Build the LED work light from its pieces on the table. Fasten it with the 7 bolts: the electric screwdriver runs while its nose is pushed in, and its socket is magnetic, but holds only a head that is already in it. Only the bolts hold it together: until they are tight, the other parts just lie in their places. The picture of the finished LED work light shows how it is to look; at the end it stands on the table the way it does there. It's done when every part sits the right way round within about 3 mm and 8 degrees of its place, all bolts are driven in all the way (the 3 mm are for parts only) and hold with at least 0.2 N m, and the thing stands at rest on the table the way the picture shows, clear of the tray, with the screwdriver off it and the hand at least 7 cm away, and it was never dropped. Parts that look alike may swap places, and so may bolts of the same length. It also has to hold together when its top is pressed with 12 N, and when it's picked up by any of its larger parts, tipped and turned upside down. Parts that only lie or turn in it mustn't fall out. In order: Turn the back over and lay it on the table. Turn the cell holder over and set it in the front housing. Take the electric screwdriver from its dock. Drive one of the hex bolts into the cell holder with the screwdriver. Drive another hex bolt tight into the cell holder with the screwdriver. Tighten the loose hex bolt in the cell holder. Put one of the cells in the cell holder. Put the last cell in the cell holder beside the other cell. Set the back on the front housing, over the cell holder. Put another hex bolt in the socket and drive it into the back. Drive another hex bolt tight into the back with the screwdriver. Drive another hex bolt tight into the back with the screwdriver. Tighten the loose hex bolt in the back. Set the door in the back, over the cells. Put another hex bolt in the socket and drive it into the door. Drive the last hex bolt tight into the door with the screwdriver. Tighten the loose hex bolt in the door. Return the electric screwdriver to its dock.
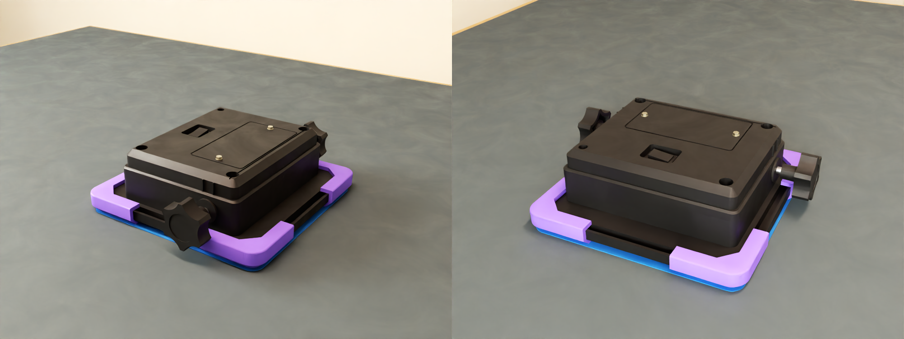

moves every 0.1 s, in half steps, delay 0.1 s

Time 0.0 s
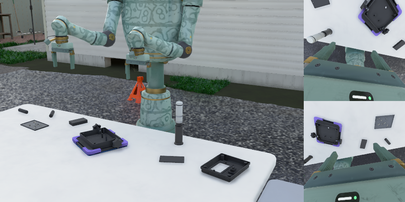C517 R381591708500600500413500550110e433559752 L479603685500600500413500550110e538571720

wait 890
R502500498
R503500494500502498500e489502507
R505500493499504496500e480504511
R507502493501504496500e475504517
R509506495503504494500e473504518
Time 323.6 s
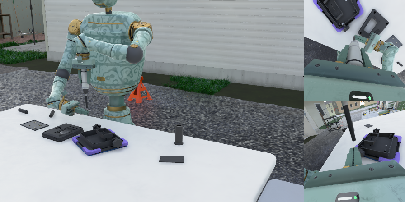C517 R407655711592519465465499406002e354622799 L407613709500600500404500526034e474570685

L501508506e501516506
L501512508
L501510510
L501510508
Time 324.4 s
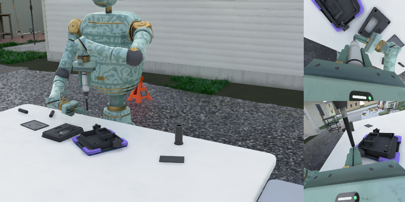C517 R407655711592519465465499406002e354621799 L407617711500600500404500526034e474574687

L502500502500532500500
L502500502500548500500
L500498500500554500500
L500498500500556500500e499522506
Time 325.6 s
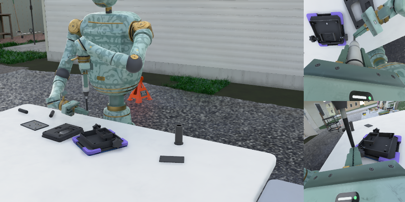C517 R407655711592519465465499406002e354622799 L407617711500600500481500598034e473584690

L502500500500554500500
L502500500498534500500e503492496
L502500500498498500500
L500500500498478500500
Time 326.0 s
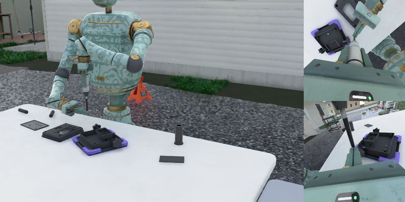C517 R407655711592519465465499406001e354621799 L407617711499600501502499600034e474583690

L500500500
hold
hold
hold
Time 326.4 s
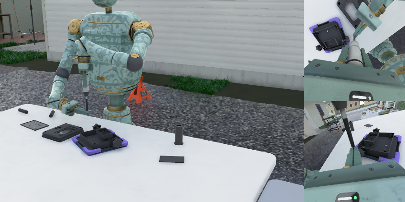C517 R407655711592519465465499406002e354621799 L407617711499600500496500600034e474582689

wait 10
L502498500500494500500
L502498500500474500500
L502500500498456500500
L502500500498446498500
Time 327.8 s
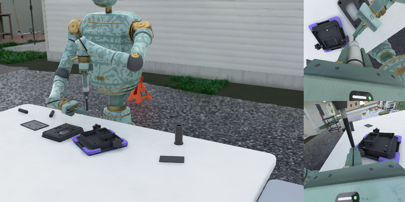C517 R407655711592519465465499406001e354621799 L407617711499600501483499599034e474580689

L502500500500444498500
L502498500500444500500
L502498502498446500500e499486494
L500498502498446498500
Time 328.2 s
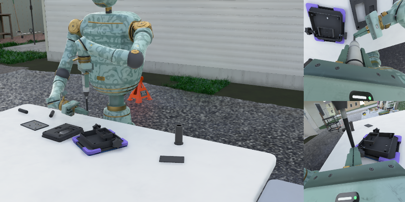C517 R407655711592519465465499406001e354622799 L407617711499600500446499584034e475576687

L500500500500446498500
L500498500500446500500
L502498500500446500500e501486496
L500498500500446498500
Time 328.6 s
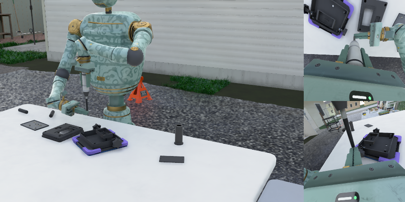C517 R407655711592519465465499406002e354622799 L407617711499600500417500556034e474572686

L500498500500446498500
L500496500498446500500
L502498500498458500500
L502498500500492500500e500502502
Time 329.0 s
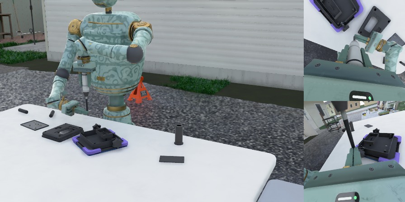C517 R407655711592518465465499406001e354622799 L407618711500600500402500520034e474569685

L502498500500518500500
L502498502498518500500
hold
hold
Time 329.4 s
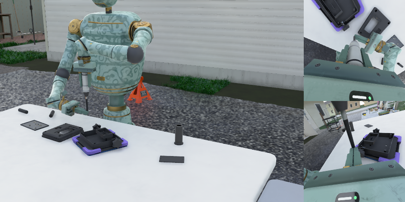C517 R407655711592519465465499406001e354622799 L407618711499600500403500526034e475570685

hold
hold
hold
L500498500
hold
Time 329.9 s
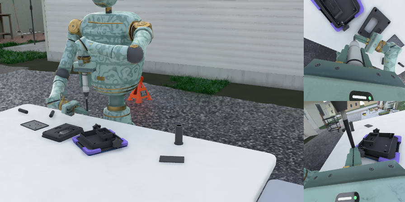C517 R407655711592519465465499406001e354622799 L407618711500600500403500526034e474570685

hold
hold
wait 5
L500498500498510498500
L500498500498530498500
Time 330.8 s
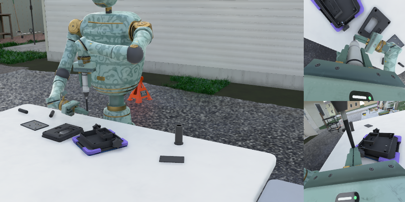C517 R407655711592519465465499406001e354622799 L407618711500600500404500527034e474570685

L500498500500548500500
L500496502500554500500e501520504
L500496502498554500500
L500498502498554500500
